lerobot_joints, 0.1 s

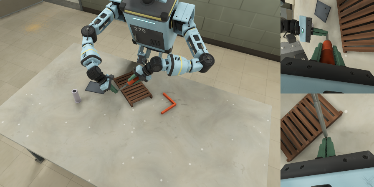R joints 103 15 -98 57 122 -67 97, 566 -18 84, -24 51 -82, 91 42 0, 2. L joints 87 47 -69 112 -103 53 -96, 518 89 185, 30 -64 -71, -29 64 -71, 30. Torso joints 430. Base. Camera 1301 524 1118, -58 -28 -76, -43 90 0
{"right_j1.pos": 102.8, "right_j2.pos": 14.8, "right_j3.pos": -97.6, "right_j4.pos": 57.0, "right_j5.pos": 122.1, "right_j6.pos": -67.0, "right_j7.pos": 96.8, "right_grip.pos": 2, "left_j1.pos": 86.9, "left_j2.pos": 46.8, "left_j3.pos": -68.6, "left_j4.pos": 112.3, "left_j5.pos": -102.7, "left_j6.pos": 52.6, "left_j7.pos": -95.7, "left_grip.pos": 27, "t1.pos": 430.0, "forward.pos": 0.0, "left.pos": 0.0, "turn_left.pos": 0.0}

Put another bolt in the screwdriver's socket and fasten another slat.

{"right_j1.pos": 102.8, "right_j2.pos": 14.8, "right_j3.pos": -97.6, "right_j4.pos": 57.0, "right_j5.pos": 122.1, "right_j6.pos": -67.0, "right_j7.pos": 96.8, "right_grip.pos": 0, "left_j1.pos": 86.6, "left_j2.pos": 46.7, "left_j3.pos": -68.8, "left_j4.pos": 112.5, "left_j5.pos": -103.2, "left_j6.pos": 52.3, "left_j7.pos": -95.4, "left_grip.pos": 0, "t1.pos": 430.0, "forward.pos": 0.0, "left.pos": 0.0, "turn_left.pos": 0.0}
